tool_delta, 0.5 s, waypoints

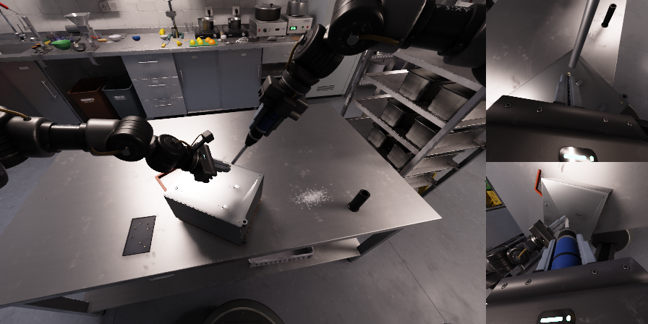R 47 300 407, -50 87 0, 87 50 0, 37. L -57 460 404, 65 67 36, 33 19 -93, 2. Base. Camera 1496, 0 73 68, 100 0 0

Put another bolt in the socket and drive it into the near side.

R501500517500500500463 L501500499500500500498 B500500500
